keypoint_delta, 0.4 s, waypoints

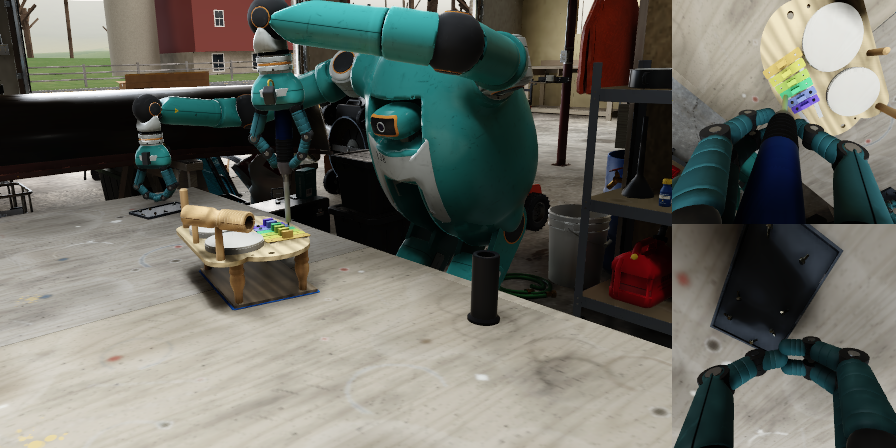R -467 341 1510, 0 100 0, 99 0 -15, 0, tips 0 -5 128, 12 3 129, -12 4 130. L -94 167 1042, 5 100 2, -99 5 14, 17, tips 0 18 145, 12 -18 146, -12 -15 147. Base. Camera 383, -1 26 96, 100 3 0

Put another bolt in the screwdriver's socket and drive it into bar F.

R500500500t500501499i500500499m500499499 L501502498514500498484501502t500474487i500526488m500517493 B500500500
